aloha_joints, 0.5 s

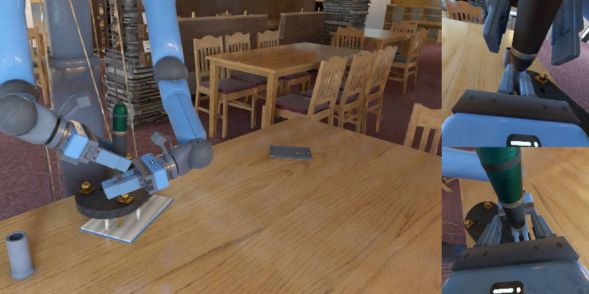R joints 10 12 94 59 -101 104, 522 -106 212, 11 83 -54, 99 -15 -3, 62. L joints -16 27 45 80 -78 77, 519 -132 139, -13 -97 -21, -99 12 5, 14. Torso joints 724. Base. Camera 1292 -403 573, -74 55 -38, 58 81 3
[-0.279, 0.465, 0.791, 1.397, -1.367, 1.340, 0.15, 0.182, 0.207, 1.643, 1.031, -1.767, 1.815, 0.66, 0.724, 0.000, 0.000, 0.000]

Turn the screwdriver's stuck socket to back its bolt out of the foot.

[-0.298, 0.308, 1.033, 1.430, -1.159, 1.460, 0.00, 0.182, 0.208, 1.642, 1.030, -1.766, 1.815, 0.66, 0.724, 0.000, 0.000, 0.000]
